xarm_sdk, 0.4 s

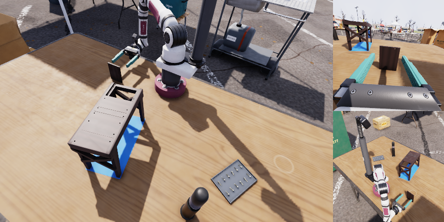R 61 -279 85, 100 9 -3, 9 -100 -1, 80. Camera 645 293 619, -59 -28 -76, -49 87 7
arm.set_servo_cartesian([60.6, -278.7, 84.9, -165.4, -88.2, -9.4])
arm.set_gripper_position(850)

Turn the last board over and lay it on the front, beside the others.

arm.set_servo_cartesian([75.3, -278.3, 73.1, -212.5, -89.7, 34.6])
